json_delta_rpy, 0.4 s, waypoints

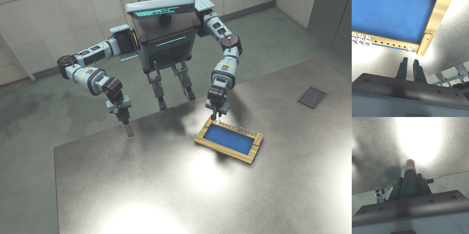R 457 -381 160, 1 -1 -100, -1 -100 1, 36. L 593 85 91, -23 13 -96, -76 -64 10, 16. Base. Camera 1473 -325 1197, -65 14 -75, 34 93 -12

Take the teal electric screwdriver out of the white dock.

{"right": {"position": {"x": 0.0, "y": -0.1, "z": 11.5}, "rotation": {"roll": 0.0, "pitch": 0.1, "yaw": 0.0}, "grip": 0.00}, "left": {"position": {"x": 0.3, "y": -0.1, "z": -0.1}}, "base": {"forward": 0.1, "left": -0.1, "turn_left": 0.0}}
